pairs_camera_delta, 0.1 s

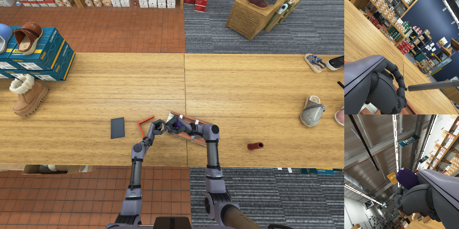R -34 78 570, -83 42 -37, -39 -91 -16, 0, tips 35 64 102, 21 39 66, 5 38 66, -11 34 62, -26 31 59. L -35 66 784, 93 -25 26, 35 84 -42, 0, tips 15 -41 108, 21 -51 110, 5 -44 65, -12 -42 58, -27 -39 53. Base. Head 0 69. Camera 1645, 0 -36 -93

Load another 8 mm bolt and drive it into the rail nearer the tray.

R: position x=+0 y=+0 z=+0 rotation rx=+0.3 ry=+0.2 rz=-0.1 thumb thumb_x=+0 thumb_y=+1 thumb_z=-1 index index_x=-2 index_y=+7 index_z=-7 middle middle_x=+3 middle_y=+9 middle_z=-9 ring ring_x=+3 ring_y=+8 ring_z=-8 little little_x=+1 little_y=+10 little_z=-11 | L: position x=+0 y=-1 z=-3 thumb thumb_x=+1 thumb_y=-2 thumb_z=-1 index index_x=+0 index_y=+3 index_z=-2 middle middle_x=+0 middle_y=+0 middle_z=+0 ring ring_x=+0 ring_y=+0 ring_z=+0 little little_x=+0 little_y=+0 little_z=+0 | base forward=+0 left=+0 turn_left=+0.0
